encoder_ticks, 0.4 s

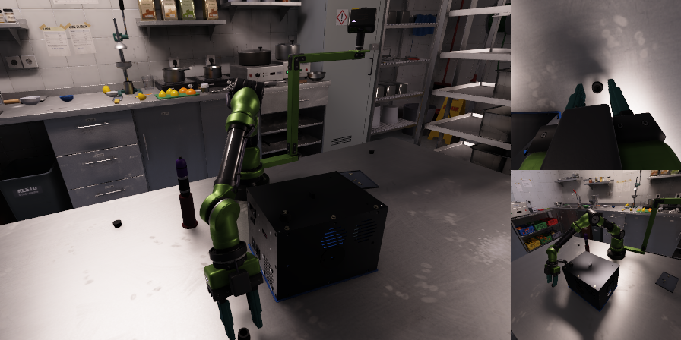R joints 18 50 -17 78 26 45 -65, 536 -245 36, 38 0 -92, 0 -100 0, 44. Camera 886 -369 524, -83 38 -42, 43 90 -3
2249,2613,1854,2939,2344,2558,1308,44

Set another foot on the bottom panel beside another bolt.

2257,2635,1867,2937,2358,2533,1303,44
